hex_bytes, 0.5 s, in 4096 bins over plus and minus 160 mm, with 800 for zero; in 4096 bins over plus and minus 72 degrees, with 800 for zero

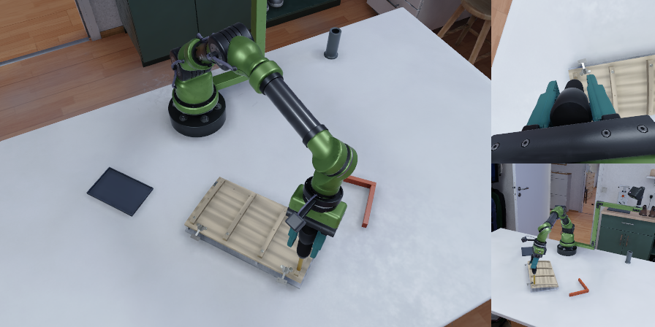R 112 778 368, -15 96 -25, -88 -1 47, 39. Camera 967, 0 81 59, 100 0 0

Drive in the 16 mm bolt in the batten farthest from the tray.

7FE800807800800800FFC
